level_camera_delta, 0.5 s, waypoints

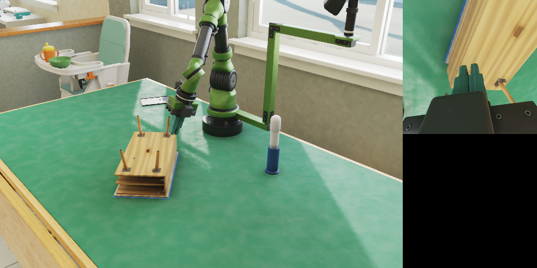R -96 595 1303, -32 95 4, -82 -26 -51, 6. Camera 717, 0 42 91, 100 0 0

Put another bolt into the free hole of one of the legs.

R498504528513439470494
